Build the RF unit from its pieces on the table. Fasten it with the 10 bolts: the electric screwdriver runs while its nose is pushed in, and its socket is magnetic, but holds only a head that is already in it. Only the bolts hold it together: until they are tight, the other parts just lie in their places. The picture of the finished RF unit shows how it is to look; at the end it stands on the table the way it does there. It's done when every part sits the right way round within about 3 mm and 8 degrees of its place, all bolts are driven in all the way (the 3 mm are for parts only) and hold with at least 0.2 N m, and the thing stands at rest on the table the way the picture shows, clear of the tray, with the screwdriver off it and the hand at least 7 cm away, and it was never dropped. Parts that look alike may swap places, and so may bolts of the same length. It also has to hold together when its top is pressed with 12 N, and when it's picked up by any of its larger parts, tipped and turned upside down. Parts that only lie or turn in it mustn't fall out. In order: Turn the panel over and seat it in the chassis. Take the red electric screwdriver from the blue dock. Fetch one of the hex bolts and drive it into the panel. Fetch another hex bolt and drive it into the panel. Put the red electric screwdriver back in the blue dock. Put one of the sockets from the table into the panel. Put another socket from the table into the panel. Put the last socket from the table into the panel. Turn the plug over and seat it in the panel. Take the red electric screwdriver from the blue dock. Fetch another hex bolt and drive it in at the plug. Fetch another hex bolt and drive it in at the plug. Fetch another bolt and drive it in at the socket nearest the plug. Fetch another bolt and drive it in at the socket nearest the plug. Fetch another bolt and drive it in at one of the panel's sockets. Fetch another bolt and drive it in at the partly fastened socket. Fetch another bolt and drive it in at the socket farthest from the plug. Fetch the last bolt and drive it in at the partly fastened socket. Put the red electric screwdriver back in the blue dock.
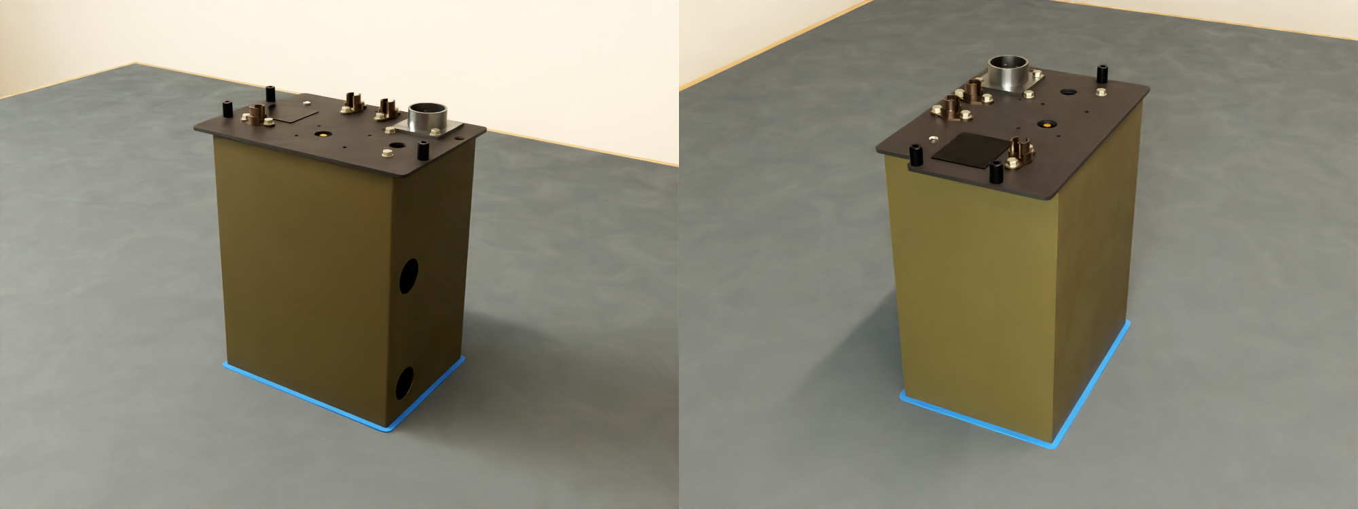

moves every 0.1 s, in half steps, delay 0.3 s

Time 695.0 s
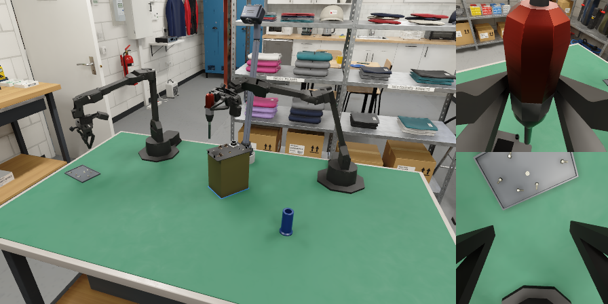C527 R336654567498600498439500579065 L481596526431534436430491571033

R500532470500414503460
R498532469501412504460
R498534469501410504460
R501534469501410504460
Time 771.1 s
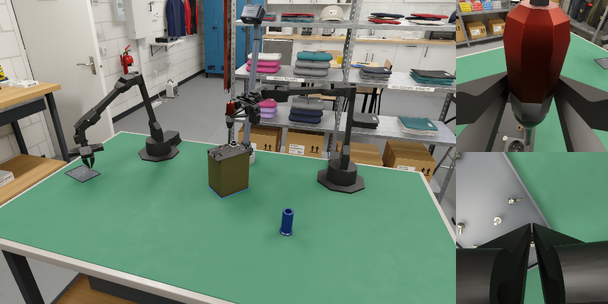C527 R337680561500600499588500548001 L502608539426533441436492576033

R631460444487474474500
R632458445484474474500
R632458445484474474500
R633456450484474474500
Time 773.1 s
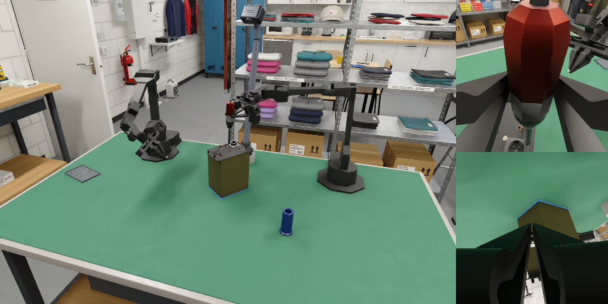C527 R437652533572569489527487595001 L502608539426533441436492576033

R632438492480496467500 L465388480508494514500
R625440493483500467500 L443396468514488515500
R616446496487504468500 L429408459512484510500
R603456497491508470500 L425428455505488506500
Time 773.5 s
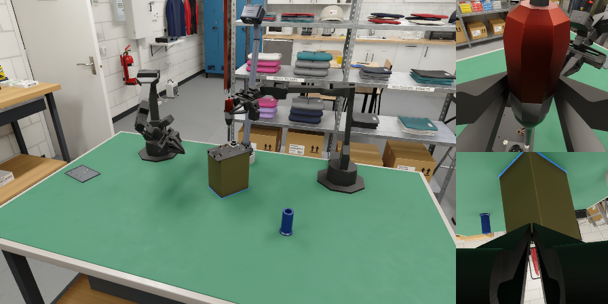C527 R458644531583554486520494598001 L500603539427534441436493576033

R588470498495510474500 L429444459496492504500
R562490499496508481500 L441458460490498507500
R538508500 L453464461488498508500
R518518499 L477462464491498511500
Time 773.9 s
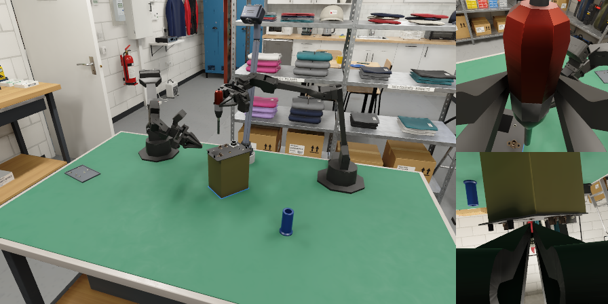C527 R476637530590539482521497598001 L488595535430537439431490572033

R507518499 L498458469494498514500
R506510500500502497500 L511458476497498514500
L513466482498498513500
R504500502 L518468484
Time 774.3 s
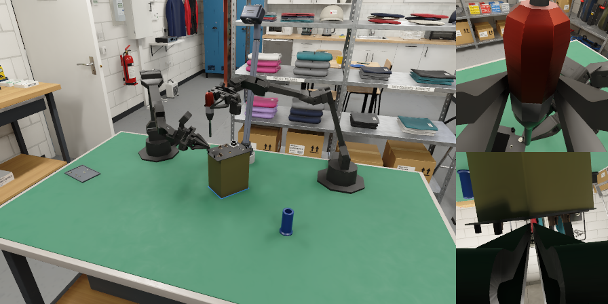C527 R482639530592534479523497597001 L481596530431535436430493572033

L520464484
L520456484498498513500
hold
hold
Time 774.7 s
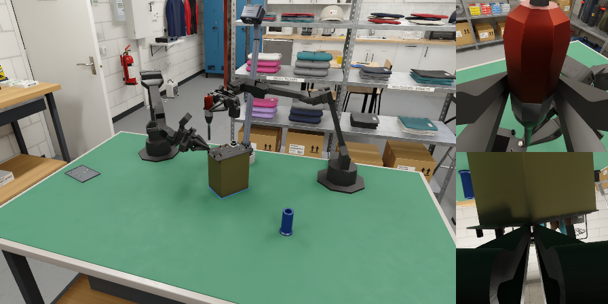C527 R482640530592533478524496597001 L480600529431535436430493571033

hold
hold
hold
hold
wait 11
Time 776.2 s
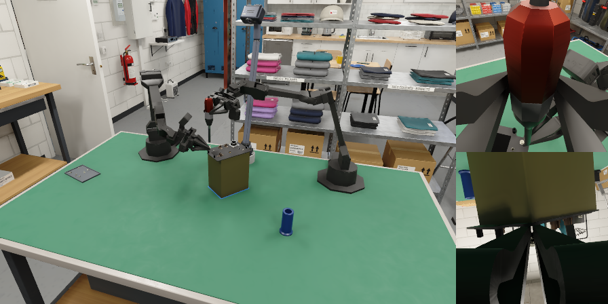C527 R482640530592533478525496597001 L481601528432534436430494571033

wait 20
L519438488
L519440485
L520442484
L521446481
L522446480
L522448480
L521448481
L519446485
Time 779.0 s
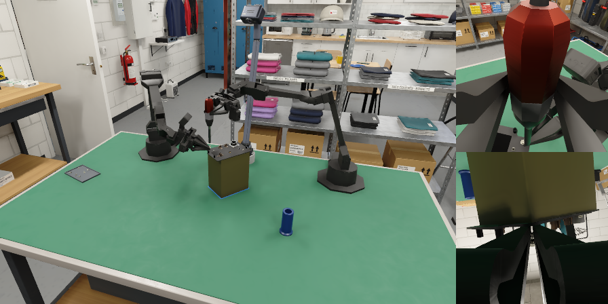C527 R482640530592533478525496597001 L481602528432534436430493571033

L517446489
L517446492
L519446491
L519452491
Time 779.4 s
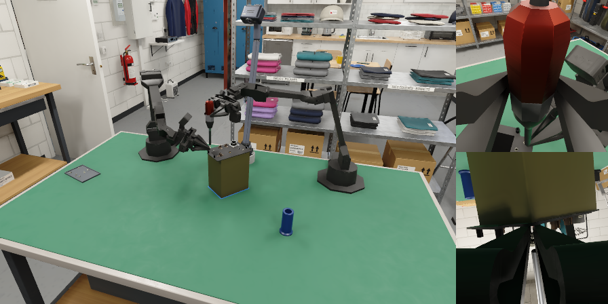C527 R482640530592533478525496597001 L481604527432534436430493571033

L519454491
L516452488
L513450485
L511448482
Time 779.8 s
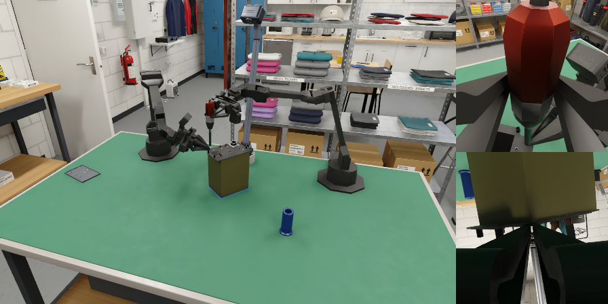C527 R482640530592533478525496597001 L482604526432534436430493571033

L512450483
L512452492
L511454500
hold
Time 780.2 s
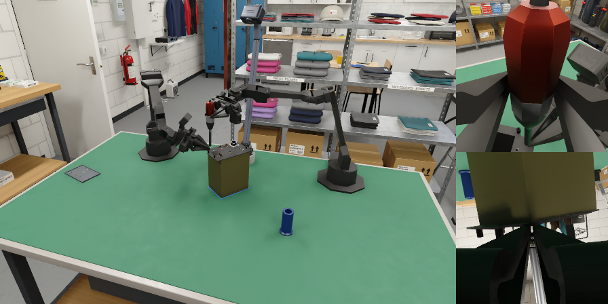C527 R482640530592533478525496597001 L482604526431534436430493571033

hold
hold
hold
hold
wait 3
